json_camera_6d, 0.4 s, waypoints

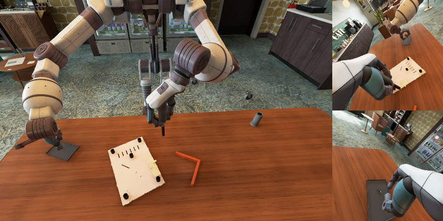R -574 182 809, 3 73 68, -59 -54 61, 6, tips 24 39 133, 26 77 136, 8 54 93. L -13 32 578, 10 73 67, 90 -36 26, 19, tips 22 -37 153, 34 -78 155, 8 -74 154. Base. Camera 1487, -2 -73 -68
{"right": {"position": [-0.574, 0.182, 0.809], "rotation": [-0.809, 0.417, -0.415, -0.588, -0.536, 0.606], "gripper": 0.006, "thumb": [0.024, 0.039, 0.133], "index": [0.026, 0.077, 0.136], "middle": [0.008, 0.054, 0.093]}, "left": {"position": [-0.013, 0.032, 0.578], "rotation": [-0.433, -0.578, 0.692, 0.896, -0.362, 0.258], "gripper": 0.019, "thumb": [0.022, -0.037, 0.153], "index": [0.034, -0.078, 0.155], "middle": [0.008, -0.074, 0.154]}, "base": [0.000, 0.000, 0.000]}

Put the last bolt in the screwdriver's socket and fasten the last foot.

{"right": {"position": [-0.574, 0.182, 0.809], "rotation": [-0.809, 0.418, -0.414, -0.588, -0.536, 0.606], "gripper": 0.007, "thumb": [0.024, 0.039, 0.133], "index": [0.026, 0.077, 0.136], "middle": [0.009, 0.054, 0.093]}, "left": {"position": [-0.097, 0.049, 0.547], "rotation": [-0.346, -0.600, 0.721, 0.933, -0.304, 0.194], "gripper": 0.004, "thumb": [0.027, -0.070, 0.140], "index": [0.030, -0.054, 0.145], "middle": [0.008, -0.061, 0.148]}, "base": [0.000, 0.000, 0.000]}
